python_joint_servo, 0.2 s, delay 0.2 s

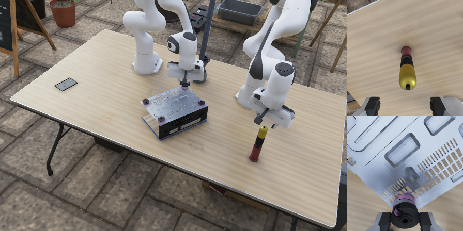R joints 18 -2 44 155 -4 24 47, 264 8 146, 8 2 -100, 32 -95 0, 36. L joints 32 -14 -48 139 -13 51 -27, 505 494 268, -1 0 -100, -34 -94 0, 64. Camera 1611 505 1215, -68 -28 -68, -42 91 5
right.servo_j([0.312, -0.041, 0.766, 2.700, -0.069, 0.414, 0.813])
right.gripper.move(0.036)
left.servo_j([0.553, -0.242, -0.833, 2.429, -0.232, 0.894, -0.468])
left.gripper.move(0.064)

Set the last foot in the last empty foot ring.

right.servo_j([0.295, -0.030, 0.781, 2.734, -0.210, 0.335, 0.950])
right.gripper.move(0.026)
